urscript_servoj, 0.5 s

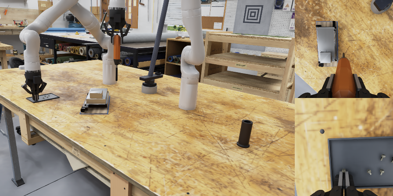R joints 9 51 5 82 -5 47 -94, 613 -273 788, 0 -1 -100, -100 4 0, 2. L joints 16 13 -37 87 8 82 78, 331 58 1107, 0 0 -100, -75 66 0, 32. Camera 1137 976 1203, -72 -62 -31, -67 74 5
servoj([0.1540, 0.8867, 0.0927, 1.4373, -0.0925, 0.8224, -1.6454]) # right
rq_move(250) # right
servoj([0.2756, 0.2256, -0.6446, 1.5260, 0.1354, 1.4353, 1.3694]) # left
rq_move(159) # left

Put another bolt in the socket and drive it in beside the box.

servoj([0.1695, 0.7842, 0.1022, 1.4825, -0.0895, 0.8806, -1.6531]) # right
rq_move(255) # right
servoj([0.2748, 0.2245, -0.6446, 1.5202, 0.1336, 1.4415, 1.3707]) # left
rq_move(254) # left
